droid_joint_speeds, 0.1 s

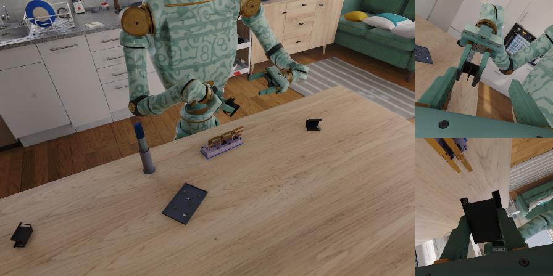R joints 17 14 -26 122 100 -113 5, 336 -2 948, -8 77 -64, -98 5 19, 37. L joints -1 37 -9 114 146 -82 -39, 330 131 997, 0 -100 1, -94 0 35, 73. Torso joints 357. Base. Camera 1122 -447 1517, -71 31 -63, 44 90 -5

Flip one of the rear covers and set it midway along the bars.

[0.29, 0.05, -0.33, -0.02, -0.06, -0.48, 0.41, 0.75, -0.01, 0.00, 0.01, 0.01, 0.00, 0.00, 0.00, 0.34, -0.001, 0.000, 0.000, 0.00]
